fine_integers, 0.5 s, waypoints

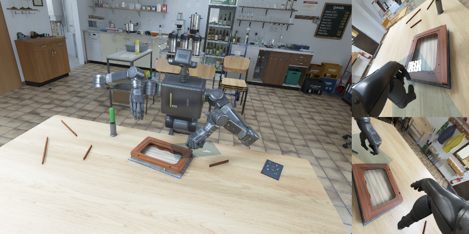R 400 -174 252, 0 0 -100, 91 42 0, 96, tips 15 -12 123, 21 106 124, 4 106 125, -13 107 122, -28 104 102. L 450 155 116, -1 1 -100, -46 89 1, 5, tips 16 -33 106, 18 -61 108, 6 -45 63, -10 -43 56, -22 -42 51. Base. Camera 1396 213 779, -88 -16 -45, -22 97 7
40048,-17396,25232,16900,26455,-10,9600,1496,-1196,12309,2111,10565,12424,395,10619,12530,-1254,10668,12163,-2815,10436,10223,45017,15496,11551,7403,-30483,-123,503,1643,-3298,10649,1787,-6140,10789,606,-4462,6295,-1000,-4318,5589,-2175,-4174,5105,0,0,0

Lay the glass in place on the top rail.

40044,-17500,25215,16901,26461,14,9600,1493,-1193,12310,2113,10562,12425,394,10616,12531,-1256,10666,12164,-2816,10434,10224,44402,-372,9233,-2199,-31309,-336,0,1728,-4392,10056,1981,-5055,10128,607,-4443,6302,-1038,-4278,5579,-2108,-4093,5179,-5,-10,-1
